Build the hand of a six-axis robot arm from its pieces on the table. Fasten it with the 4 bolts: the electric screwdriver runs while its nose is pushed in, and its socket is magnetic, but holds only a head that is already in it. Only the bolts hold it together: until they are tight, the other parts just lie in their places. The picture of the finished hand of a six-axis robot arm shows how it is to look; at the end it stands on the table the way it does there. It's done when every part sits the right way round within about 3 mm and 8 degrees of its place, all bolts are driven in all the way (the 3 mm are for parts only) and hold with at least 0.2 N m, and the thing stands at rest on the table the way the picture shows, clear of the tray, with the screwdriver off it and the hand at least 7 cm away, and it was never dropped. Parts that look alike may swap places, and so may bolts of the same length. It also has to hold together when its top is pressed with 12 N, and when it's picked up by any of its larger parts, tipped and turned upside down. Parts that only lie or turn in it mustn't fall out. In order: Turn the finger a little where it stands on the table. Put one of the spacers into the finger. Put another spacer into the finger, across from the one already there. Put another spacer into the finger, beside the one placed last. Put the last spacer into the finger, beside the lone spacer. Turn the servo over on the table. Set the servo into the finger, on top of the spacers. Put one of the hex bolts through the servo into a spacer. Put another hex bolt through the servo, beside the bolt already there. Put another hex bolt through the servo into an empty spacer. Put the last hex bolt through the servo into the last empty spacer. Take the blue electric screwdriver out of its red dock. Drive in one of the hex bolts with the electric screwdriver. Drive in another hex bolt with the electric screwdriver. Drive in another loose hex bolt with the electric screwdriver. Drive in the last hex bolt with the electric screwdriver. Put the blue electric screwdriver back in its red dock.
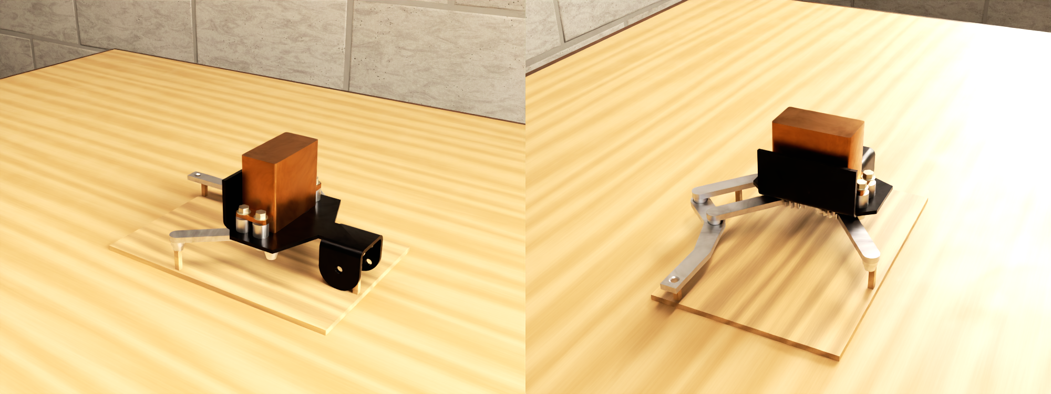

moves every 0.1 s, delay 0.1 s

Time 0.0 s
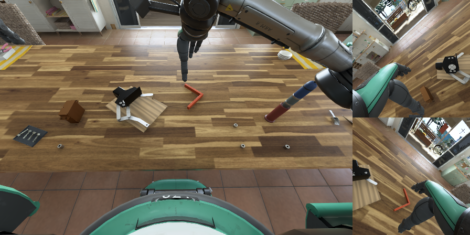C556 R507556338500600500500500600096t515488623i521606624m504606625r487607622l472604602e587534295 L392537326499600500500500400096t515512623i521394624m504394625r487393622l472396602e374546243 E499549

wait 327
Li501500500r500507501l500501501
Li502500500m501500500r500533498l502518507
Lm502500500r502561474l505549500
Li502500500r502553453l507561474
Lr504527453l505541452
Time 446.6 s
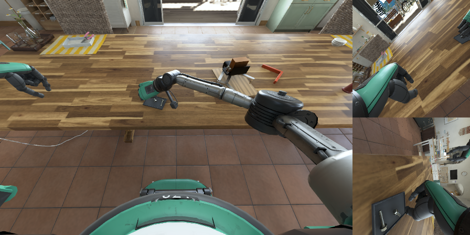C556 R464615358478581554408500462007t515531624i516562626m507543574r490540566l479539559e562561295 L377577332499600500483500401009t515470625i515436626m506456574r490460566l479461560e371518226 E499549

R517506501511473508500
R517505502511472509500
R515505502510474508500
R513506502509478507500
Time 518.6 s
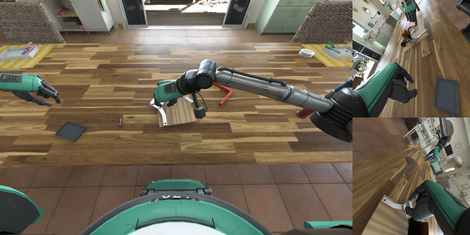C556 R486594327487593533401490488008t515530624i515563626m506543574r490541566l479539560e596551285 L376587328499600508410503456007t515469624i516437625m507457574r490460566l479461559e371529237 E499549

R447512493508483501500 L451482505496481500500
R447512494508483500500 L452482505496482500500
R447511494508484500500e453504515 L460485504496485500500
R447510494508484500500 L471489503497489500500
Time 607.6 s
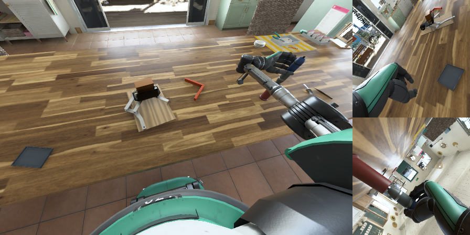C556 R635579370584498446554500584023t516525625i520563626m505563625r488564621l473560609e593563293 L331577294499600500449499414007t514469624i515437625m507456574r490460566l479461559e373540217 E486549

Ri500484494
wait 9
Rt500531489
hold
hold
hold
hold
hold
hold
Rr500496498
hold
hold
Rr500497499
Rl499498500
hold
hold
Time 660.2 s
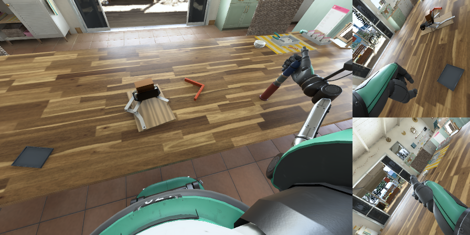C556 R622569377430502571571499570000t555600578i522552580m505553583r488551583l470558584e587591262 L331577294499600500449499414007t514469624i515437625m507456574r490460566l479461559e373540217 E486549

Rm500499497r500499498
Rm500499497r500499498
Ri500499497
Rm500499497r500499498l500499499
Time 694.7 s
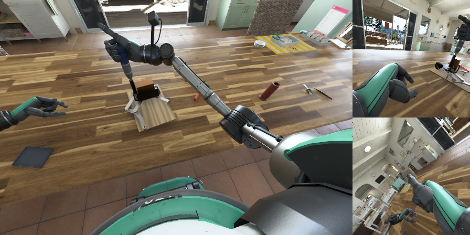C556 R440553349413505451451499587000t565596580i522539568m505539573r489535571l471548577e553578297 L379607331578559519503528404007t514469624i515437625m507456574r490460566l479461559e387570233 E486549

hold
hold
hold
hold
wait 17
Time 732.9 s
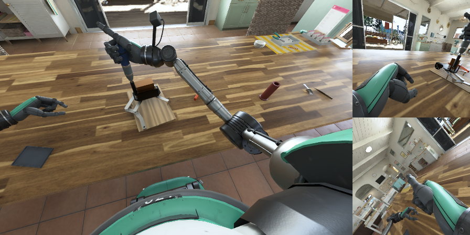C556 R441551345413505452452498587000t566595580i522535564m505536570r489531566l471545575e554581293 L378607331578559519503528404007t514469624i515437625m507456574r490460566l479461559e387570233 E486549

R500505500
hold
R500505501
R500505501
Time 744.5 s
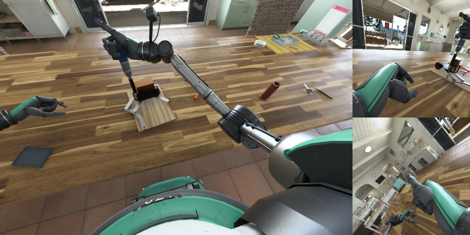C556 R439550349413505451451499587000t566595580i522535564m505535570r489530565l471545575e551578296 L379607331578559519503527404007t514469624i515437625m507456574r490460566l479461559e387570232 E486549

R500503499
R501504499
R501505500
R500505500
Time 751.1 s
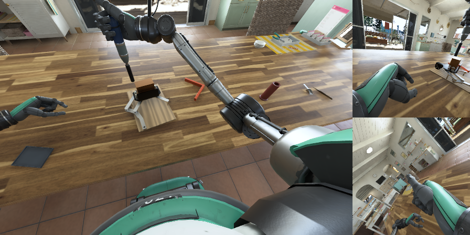C556 R442534351413505452451499587000t566595580i522534564m505535569r489530564l472544575e552571302 L379607331578559519503528404007t514469624i515437625m507456574r490460566l479461559e387570233 E486549

R549497520500500500500
R545504519
R537512516
R522525509
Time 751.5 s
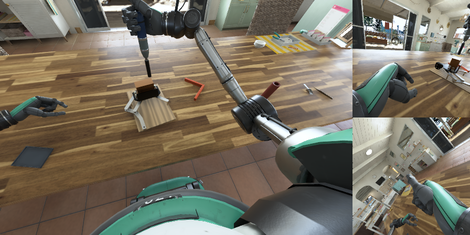C556 R460534358412504452452499588000t566595580i522534564m505535569r489530564l472544575e561571301 L378607331578559519503528404007t514469624i515437625m507456574r490460566l479461559e387570233 E486549

R508533503
R499533499
R497523498
R498512498
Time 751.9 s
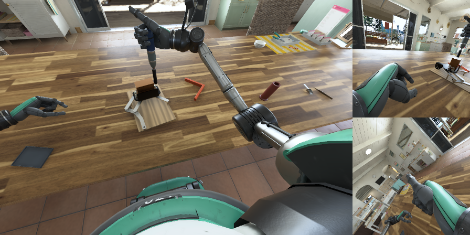C556 R464546359413504452452499588000t566595580i522534564m505535569r489530564l472544575e563576297 L379607331578559519503527404007t514469624i515437625m507456574r490460566l479461559e387570232 E486549

hold
hold
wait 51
R499501500
R497502501
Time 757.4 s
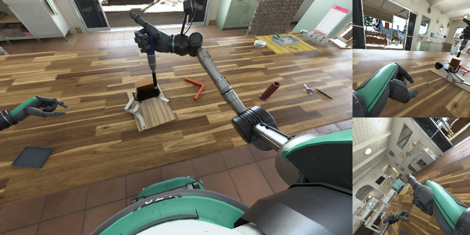C556 R463548359413504452451499587000t566595580i522534564m505535569r489530564l472544575e563578296 L378607331578559519503527404007t514469624i515437625m507456574r490460566l479461559e387570233 E486549

R497503501
R498503501
R500504500
R500504500500500500500
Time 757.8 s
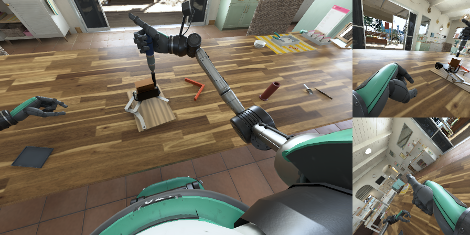C556 R462549360413504452451498587000t566595580i522534564m505535569r489530564l472544575e561578296 L378607331578559519503528404007t514469624i515437625m507456574r490460566l479461559e387570233 E486549

R501502500
R500502500
R500503499
R500504499
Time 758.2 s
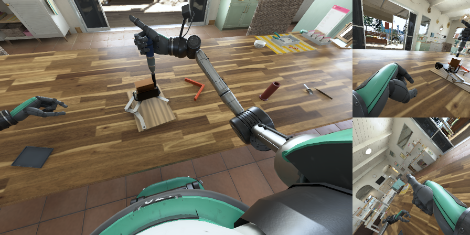C556 R462551360413504452451498587000t566595580i522534564m505535569r489530564l472544575e561578296 L378607331578559519503528404007t514469624i515437625m507456574r490460566l479461559e387570233 E486549

R500505500
R500505501
hold
R500505500
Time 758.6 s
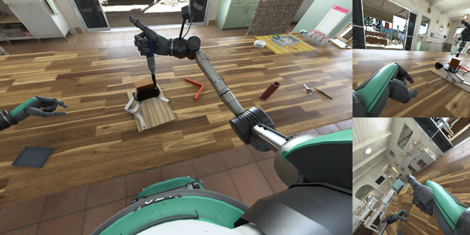C556 R462551360413505452451498587000t566595580i522534564m505535569r489530564l472544575e561578296 L378607331578559519503528404007t514469624i515437625m507456574r490460566l479461559e387570233 E486549

hold
hold
R501505501
hold
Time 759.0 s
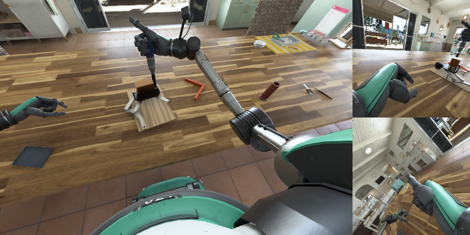C556 R462552360413505452451498587000t566595580i522534564m505535569r489530564l472544575e561578296 L378607331578559519503528404007t514469624i515437625m507456574r490460566l479461559e387570233 E486549

R500505501
R500505501
hold
R500505501
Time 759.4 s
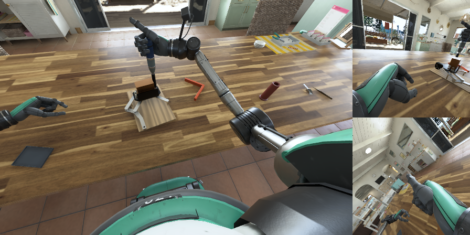C556 R462552360413505452451498587000t566595580i522534564m505535569r489530564l472544575e561579296 L378607331578559519503528404007t514469624i515437625m507456574r490460566l479461559e387570233 E486549

R500505500
R500505500
R501505501
R501506501
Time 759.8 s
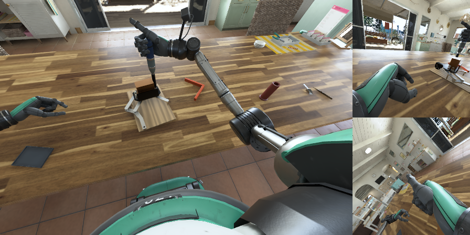C556 R462552360413505452451498587000t566595580i523534564m505535569r489530564l472544575e561579295 L378607331578559519503528404007t514469624i515437625m507456574r490460566l479461559e387570233 E486549

hold
hold
hold
R500505501
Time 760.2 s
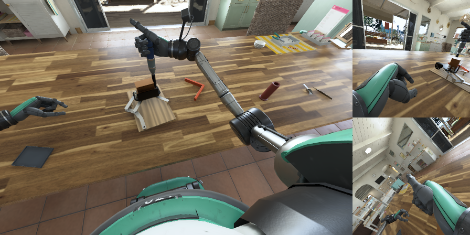C556 R462553360413505452451498587000t566595580i523534564m505535569r489530564l472544575e561579295 L378607331578559519503528404007t514469624i515437625m507456574r490460566l479461559e387570233 E486549

hold
R500505501
R500506501
hold
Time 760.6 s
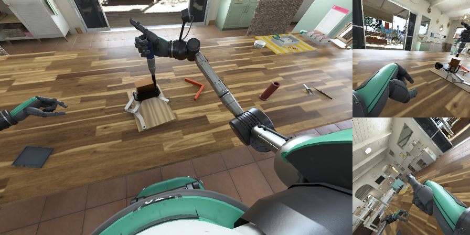C556 R462553360413505452451498587000t566595580i523534564m505535569r489530564l472544575e561579295 L378607331578559519503528404007t514469624i515437625m507456574r490460566l479461559e387570233 E486549

hold
hold
R500505501
Rm500503493
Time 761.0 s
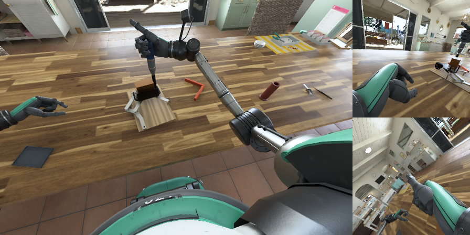C556 R462553360413505451451498587000t566595580i523534563m505534569r489529564l472543575e561579295 L378607331578559519503528404007t514469624i515437625m507456574r490460566l479461559e387570233 E486549

Rl500499498
hold
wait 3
Re467517484
hold
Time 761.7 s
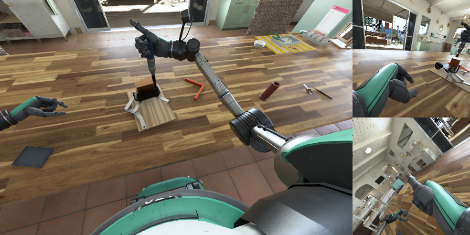C556 R462553360413505452451498587000t566595580i523534563m505534569r489529564l472543574e561579295 L378607331578559519503528404007t514469624i515437625m507456574r490460566l479461559e387570233 E486549

R500507501
hold
hold
hold
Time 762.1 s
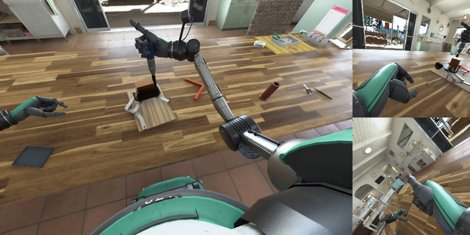C556 R462554360413506452451498587000t566595580i523534563m505534569r489529564l472543574e553583292 L378607331578559519503528404007t514469624i515437625m507456574r490460566l479461559e387570233 E486549

hold
hold
hold
hold
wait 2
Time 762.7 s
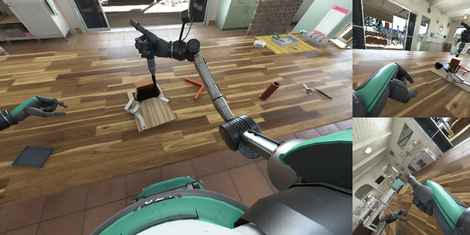C556 R462554360413505452451498587000t566595580i523534563m505534569r489529564l472543574e553583292 L378607331578559519503528404007t514469624i515437625m507456574r490460566l479461559e387570233 E486549

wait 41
R500502501
R501496501e506498503
R502487501
R504477502
R510463503500501501500
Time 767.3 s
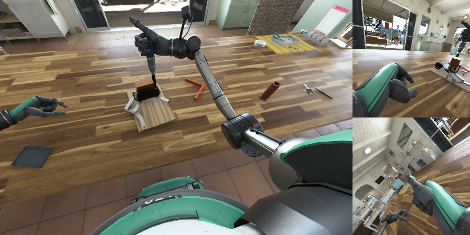C556 R463551360413504451451499587000t566595580i523534563m505534569r489529564l472543574e554582292 L379607331578559519503527404007t514469624i515437625m507456574r490460566l479461559e387570232 E486549

R520459504501503499500
R532466505501506499500
R545480505500509499500
R554493506500512500500
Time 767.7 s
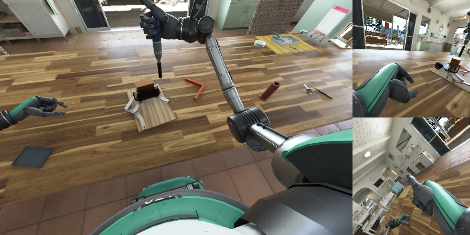C556 R472536362410505457457498590000t566595580i523534563m505534569r489529564l472543574e559578296 L379607331578559519503528404007t514469624i515437625m507456574r490460566l479461559e387570233 E486549

R557498506501513500500
R557498505501513500500
R557498504500512500500
R556499504500512499500
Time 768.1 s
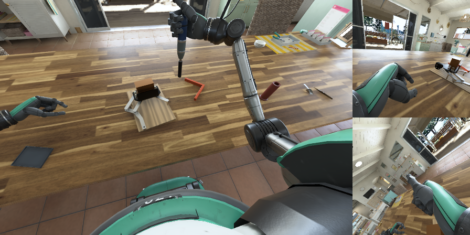C556 R494536365403504474474498597000t566595580i523534563m505534569r489529564l472543574e573582289 L378607331578559519503528404007t514469624i515437625m507456574r490460566l479461559e387570232 E486549

R556500505501513499500
R557500506501513500500
R557500506501513500500
R556499506501513499500
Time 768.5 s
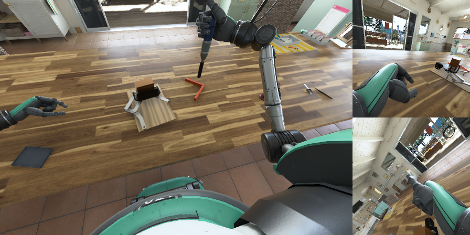C556 R517536368400504492492498600000t566595580i523534563m505534569r489529564l472543574e584583280 L378607331578559519503528404007t514469624i515437625m507456574r490460566l479461559e387570232 E486549

R555498506500513499500
R556498506500513500500
R556499506500513500500
R556500506501513499500
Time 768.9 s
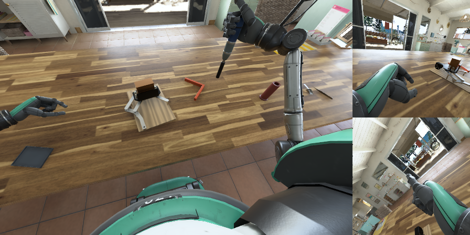C556 R540535370401504511511498599000t566595580i522534563m505534569r489529564l472543574e592583272 L378607331578559519503528404007t514469624i515437625m507456574r490460566l479461559e387570232 E486549

R555500506500513499500
R555499506500513499500
R556499506500513500500
R556499506500513500500
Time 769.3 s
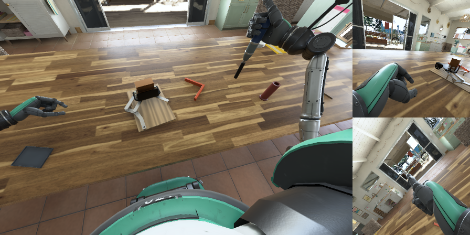C556 R563535373404504529529497596000t566595580i522534563m505534569r489529564l472543574e596583267 L378607331578559519503528404007t514469624i515437625m507456574r490460566l479461559e387570232 E486549

R555499506500513500500
R554498506500513499500
R554498506500513499500
R554497506500513499500
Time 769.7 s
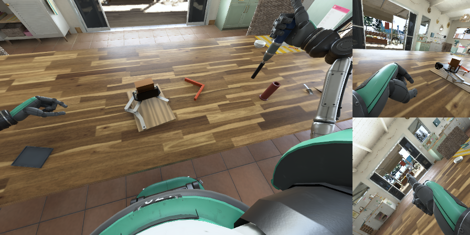C556 R585535376411504545545497589000t566595580i522534563m505534569r489529564l472543574e599582264 L378607331578559519503528404007t514469624i515437625m507456574r490460566l479461559e387570232 E486549

R554497506500513500500e510491498
R554497506500514500500
R554497506500514499500
R551501505499513499500
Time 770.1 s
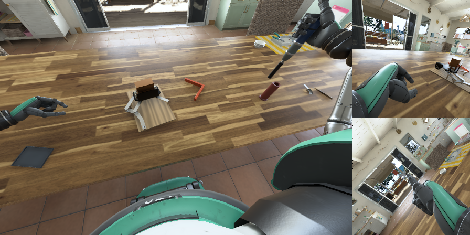C556 R608535379421503561561497579000t566595580i522535563m505534569r489529564l472543574e602579264 L378607331578559519503528404007t514469624i515437625m507456574r490460566l479461559e387570233 E486549

R542508504499511500500
R530516503500508500500
R514520502
R504517501
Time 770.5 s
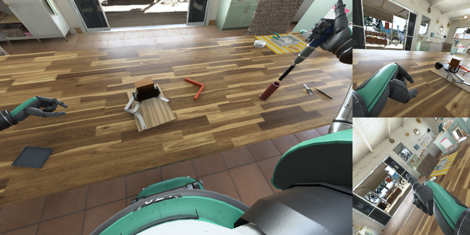C556 R624539381429503571571497571000t566595580i522535563m505534569r489529564l472543574e603578264 L378607331578559519503528404007t514469624i515437625m507456574r490460566l479461559e387570233 E486549

R499509500
hold
hold
R500499499498500499500
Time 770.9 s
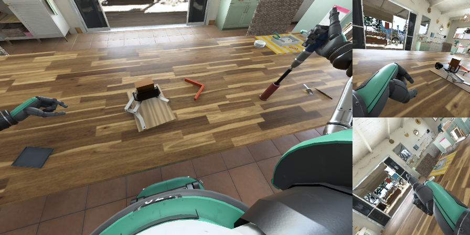C556 R624543381430503571571497570000t566595580i522535563m505534569r489529564l472543574e601579264 L378607331578559519503528404007t514469624i515437625m507456574r490460566l479461559e387570233 E486549

hold
hold
hold
R500498500500500500500
hold
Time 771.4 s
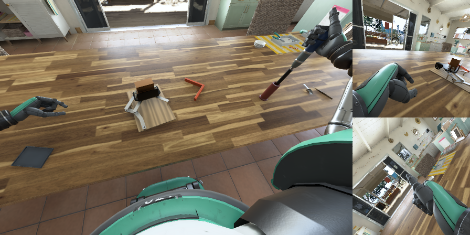C556 R624543381430504571571498570000t566595580i522535563m505534569r489529564l472543574e602579264 L378607331578559519503527404007t514469624i515437625m507456574r490460566l479461559e387570233 E486549

hold
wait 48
R500502500
R501504501
R501505502499501499500
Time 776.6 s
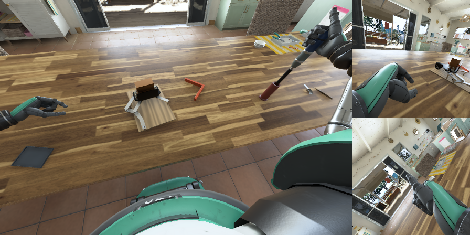C556 R624543382430504571571498570000t566595580i522535563m505534569r489529564l472543574e602579264 L378607331578559519503528404007t514469624i515437625m507456574r490460566l479461559e387570233 E486549

R501504502
R500505501
R500505500
R500505499
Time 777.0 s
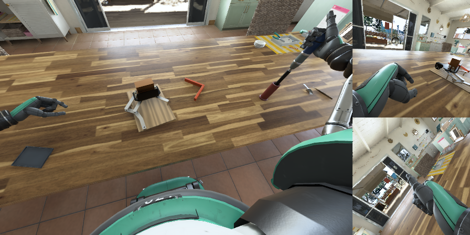C556 R625545382430504572572498570000t566595580i522535563m505534569r489529564l472543574e601580264 L378607331578559519503527404007t514469624i515437625m507456574r490460566l479461559e387570233 E486549

R500505499
R500505499
R499504500
hold
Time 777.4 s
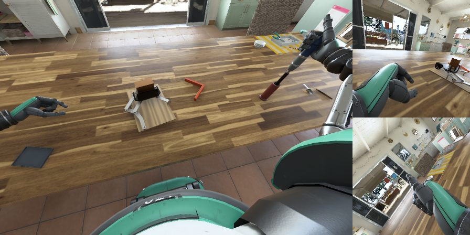C556 R625548382430504572572498570000t566595580i522535563m505534569r489529564l472543574e600581264 L378607331578559519503527404007t514469624i515437625m507456574r490460566l479461559e387570233 E486549

hold
R500499499
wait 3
R500505500
R500512500
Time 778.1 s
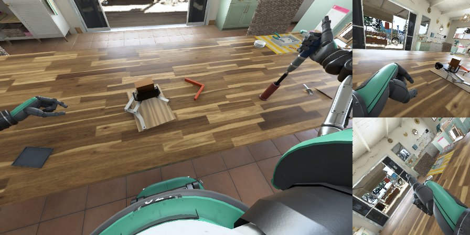C556 R625549382430504572572498570000t566595580i522535563m505534569r489529564l472543574e600581264 L378607331578559519503528404007t514469624i515437625m507456574r490460566l479461559e387570233 E486549

R500519499
R500522499
R500524500
R500523500
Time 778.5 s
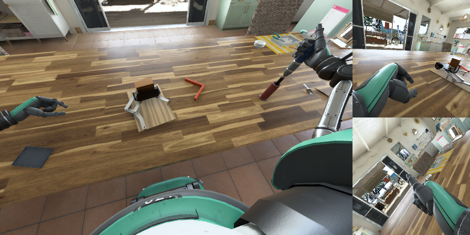C556 R625556382430504572572498570000t566595580i522535563m505534569r489529564l472543574e598583263 L378607331578559519503527404007t514469624i515437625m507456574r490460566l479461559e387570233 E486549

R500520500
R500516499
R501509499
hold
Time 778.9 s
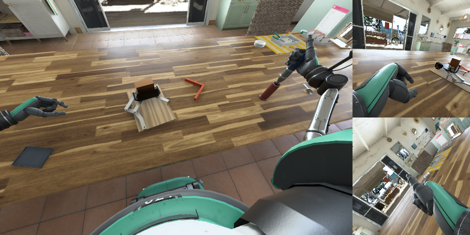C556 R625564382430504572572498570000t566595580i522535563m505534569r489529564l472543574e594586263 L378607331578559519503527404007t514469624i515437625m507456574r490460566l479461559e387570233 E486549

R500499500
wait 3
R500499499
R500501500
R500503500
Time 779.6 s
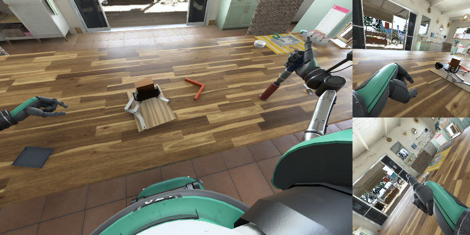C556 R625566382430504572572498570000t566595580i522535563m505534569r489529564l472543574e594586263 L378607331578559519503528404007t514469624i515437625m507456574r490460566l479461559e387570233 E486549

R500504500
R500504499
R500504499
R499505499
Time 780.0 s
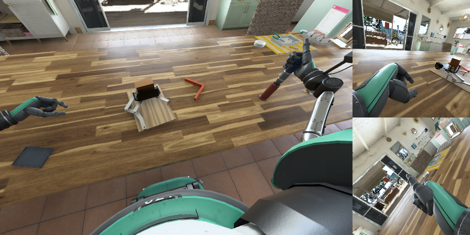C556 R625567382430504572572498570000t566595580i523535563m505534569r489529564l472543574e594586263 L378607331578559519503528404007t514469624i515437625m507456574r490460566l479461559e387570233 E486549

R500499500
hold
hold
hold
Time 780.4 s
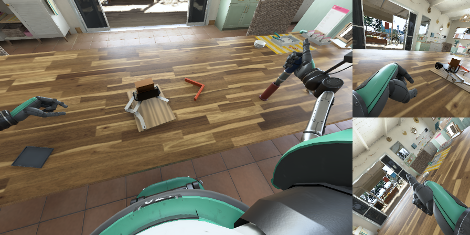C556 R625567382430505572572498570000t566595580i523535563m505534568r489529564l472543574e594586263 L378607331578559519503527404007t514469624i515437625m507456574r490460566l479461559e387570233 E486549

Rl500500498
hold
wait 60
R499498499
R498498499
